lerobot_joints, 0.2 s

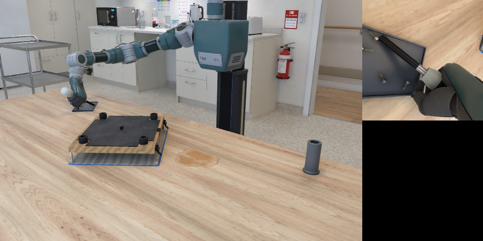R joints 47 62 -44 79 83 -72 -107, 584 -415 21, 50 -34 -80, -14 88 -45, 0, tips 35 64 103, 20 38 67, 6 36 67, -9 33 63, -22 32 60. Torso joints 591. Base. Camera 1320 997 472, -68 -66 -32, -69 72 -1
{"j1.pos": 46.8, "j2.pos": 62.4, "j3.pos": -43.8, "j4.pos": 78.8, "j5.pos": 83.5, "j6.pos": -72.0, "j7.pos": -106.7, "grip.pos": 0, "thumb_x.pos": 34.8, "thumb_y.pos": 63.9, "thumb_z.pos": 102.7, "index_x.pos": 20.0, "index_y.pos": 37.9, "index_z.pos": 67.1, "middle_x.pos": 5.5, "middle_y.pos": 36.5, "middle_z.pos": 67.3, "ring_x.pos": -8.8, "ring_y.pos": 32.9, "ring_z.pos": 62.8, "little_x.pos": -21.9, "little_y.pos": 32.0, "little_z.pos": 60.2, "t1.pos": 590.7, "forward.pos": 0.0, "left.pos": 0.0, "turn_left.pos": 0.0}

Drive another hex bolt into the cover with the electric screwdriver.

{"j1.pos": 45.5, "j2.pos": 63.3, "j3.pos": -43.1, "j4.pos": 80.0, "j5.pos": 85.7, "j6.pos": -71.7, "j7.pos": -111.3, "grip.pos": 0, "thumb_x.pos": 34.3, "thumb_y.pos": 64.7, "thumb_z.pos": 102.5, "index_x.pos": 20.2, "index_y.pos": 46.7, "index_z.pos": 57.1, "middle_x.pos": 5.4, "middle_y.pos": 44.3, "middle_z.pos": 60.9, "ring_x.pos": -10.8, "ring_y.pos": 41.9, "ring_z.pos": 55.8, "little_x.pos": -22.9, "little_y.pos": 41.0, "little_z.pos": 47.2, "t1.pos": 590.7, "forward.pos": -0.1, "left.pos": 0.0, "turn_left.pos": 0.0}
